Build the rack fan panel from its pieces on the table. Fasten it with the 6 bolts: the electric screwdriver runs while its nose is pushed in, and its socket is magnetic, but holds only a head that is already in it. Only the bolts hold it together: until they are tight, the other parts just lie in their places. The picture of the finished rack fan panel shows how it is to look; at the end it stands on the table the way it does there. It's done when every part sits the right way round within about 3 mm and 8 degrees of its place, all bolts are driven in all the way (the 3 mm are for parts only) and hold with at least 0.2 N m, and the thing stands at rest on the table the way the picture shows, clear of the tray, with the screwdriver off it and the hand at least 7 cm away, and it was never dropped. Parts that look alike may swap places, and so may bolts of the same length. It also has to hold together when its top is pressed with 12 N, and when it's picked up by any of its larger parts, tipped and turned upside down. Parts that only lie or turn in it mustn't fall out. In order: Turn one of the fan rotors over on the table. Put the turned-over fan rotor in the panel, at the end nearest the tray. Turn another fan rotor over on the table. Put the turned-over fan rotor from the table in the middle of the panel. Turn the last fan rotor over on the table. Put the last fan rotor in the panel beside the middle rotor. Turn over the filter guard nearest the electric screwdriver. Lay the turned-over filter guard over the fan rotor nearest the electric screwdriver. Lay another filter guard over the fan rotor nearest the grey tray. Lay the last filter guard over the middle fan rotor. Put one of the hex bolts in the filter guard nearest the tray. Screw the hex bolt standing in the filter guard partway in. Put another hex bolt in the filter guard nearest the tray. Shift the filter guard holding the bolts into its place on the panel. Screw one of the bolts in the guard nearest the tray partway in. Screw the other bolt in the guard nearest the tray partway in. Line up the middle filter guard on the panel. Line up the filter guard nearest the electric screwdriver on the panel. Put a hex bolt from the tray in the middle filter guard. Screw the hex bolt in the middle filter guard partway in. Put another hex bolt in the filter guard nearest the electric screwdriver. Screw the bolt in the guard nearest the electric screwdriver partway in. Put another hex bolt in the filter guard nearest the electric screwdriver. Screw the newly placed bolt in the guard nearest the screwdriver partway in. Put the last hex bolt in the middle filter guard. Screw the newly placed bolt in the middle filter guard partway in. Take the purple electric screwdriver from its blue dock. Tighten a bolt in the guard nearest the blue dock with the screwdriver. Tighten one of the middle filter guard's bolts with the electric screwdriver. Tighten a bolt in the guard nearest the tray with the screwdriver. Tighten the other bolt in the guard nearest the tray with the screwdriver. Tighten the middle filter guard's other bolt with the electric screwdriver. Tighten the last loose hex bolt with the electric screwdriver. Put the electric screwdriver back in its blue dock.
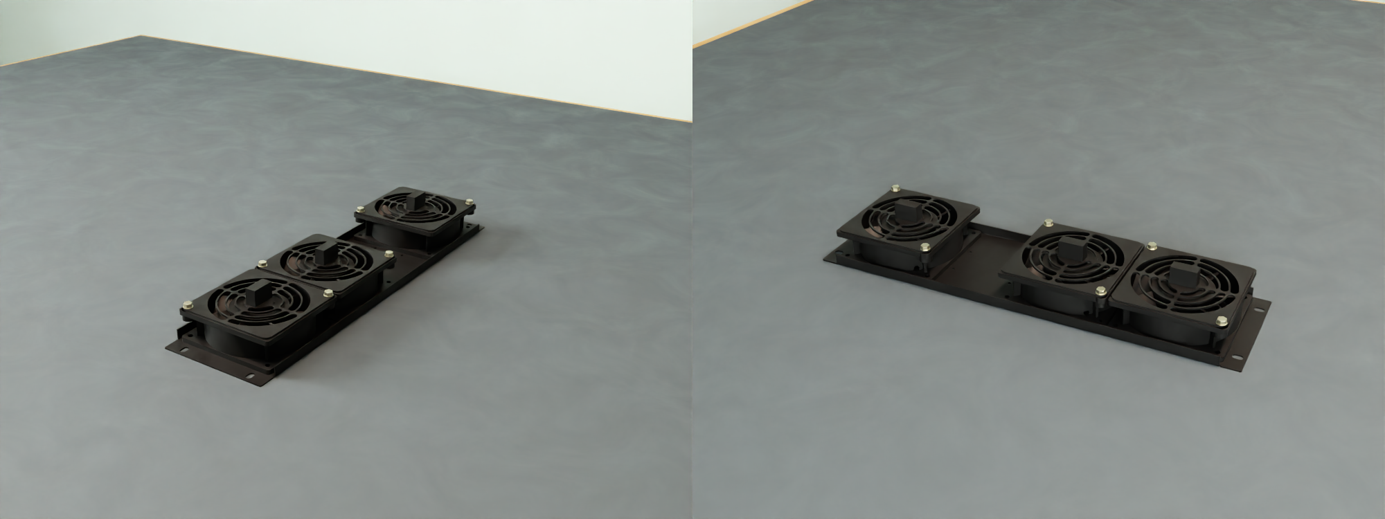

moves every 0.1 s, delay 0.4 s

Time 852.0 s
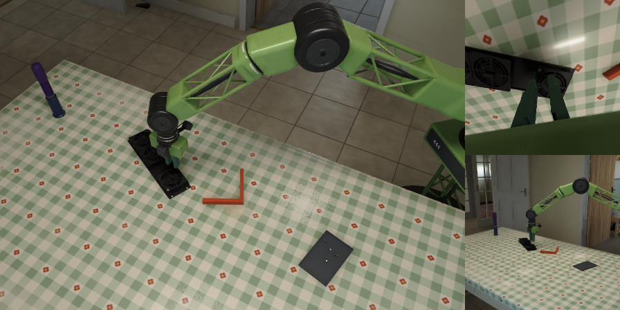C551 R452760449500600500590500457020e552639451

R501507503501486499500
R502508501500493500500
R501506500
hold
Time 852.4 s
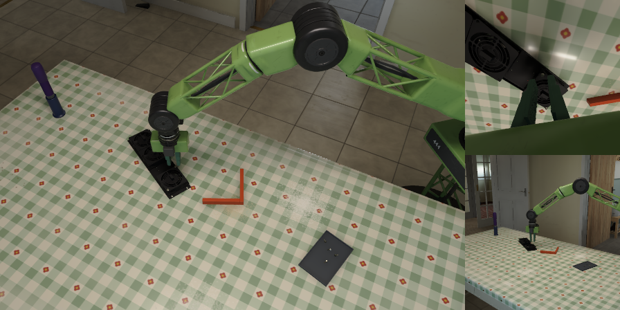C551 R452762451501600500600499500020e552640452

hold
hold
hold
hold
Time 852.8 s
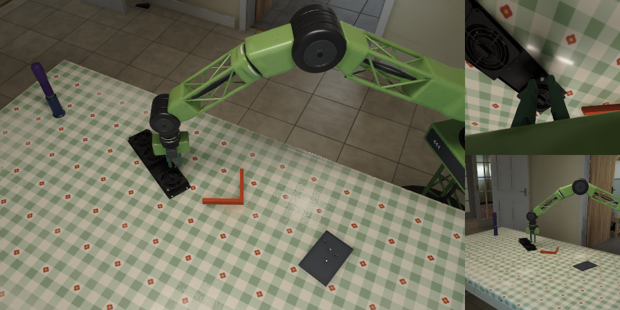C551 R452764451501600501599499510020e551641452

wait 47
R500500500500497500500
R500500500500487500500
R500500500500476500500
R500500500500467500500
R500500500500461500500
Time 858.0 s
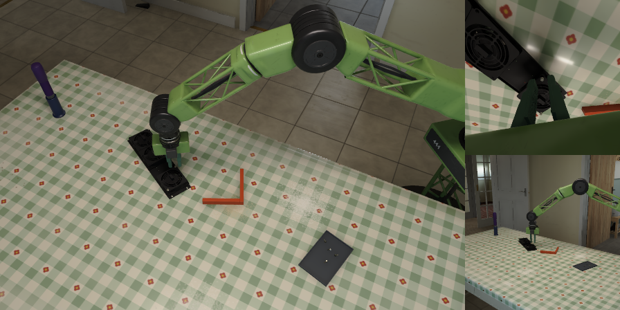C551 R452765451501600501599499511020e551641452

R500500500500459500500
R499500501500459500500
R499500501500459500500
R499501500500464500500
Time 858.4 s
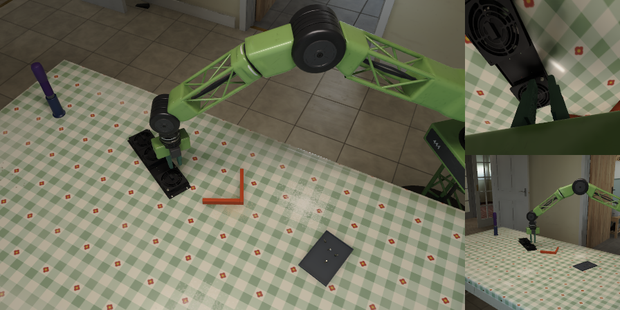C551 R452765451500600501591499541020e551641452

R500500500501471500500
R500500500501482500500
hold
hold
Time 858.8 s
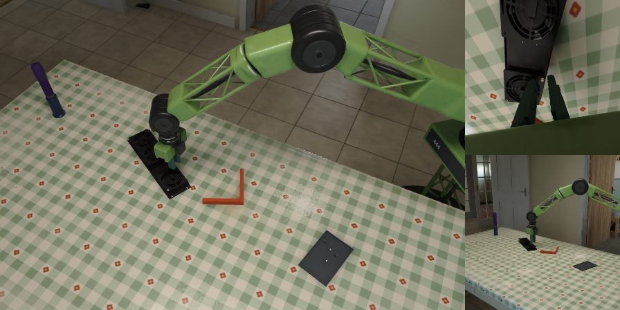C551 R451765450500600500545500589020e551642453

hold
hold
hold
hold
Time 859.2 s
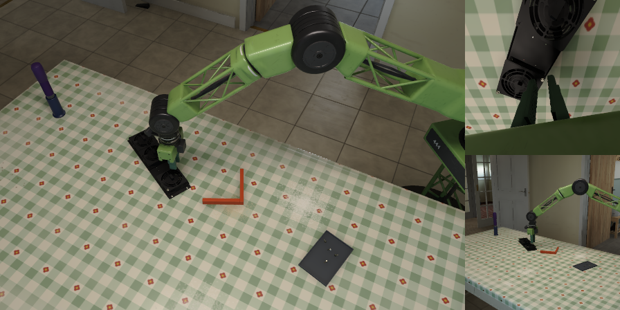C551 R451765450500600501525499597020e551642452

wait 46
R500500500500500500495
R500501500
R500503500
R501505500
R501505500500500500497
R500504500
R500503500
